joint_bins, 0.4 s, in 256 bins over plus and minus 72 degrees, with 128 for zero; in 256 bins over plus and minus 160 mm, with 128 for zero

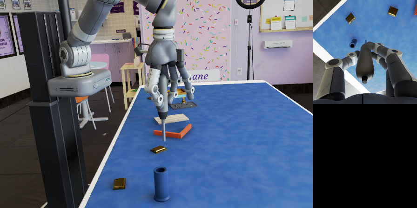R joints 26 44 -23 65 -12 91 -140, 580 -418 274, -4 1 -100, 41 91 -1, 22, tips 0 -22 175, 30 12 177, 0 23 176, -30 95 176. Torso joints 747. Base. Camera 780 -1210 504, -26 92 -28, 96 26 -6

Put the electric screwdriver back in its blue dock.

144 149 130 90 122 149 115 12 128 128 128 128 128 128 128 128 128 128 128 128 128 128 128 128
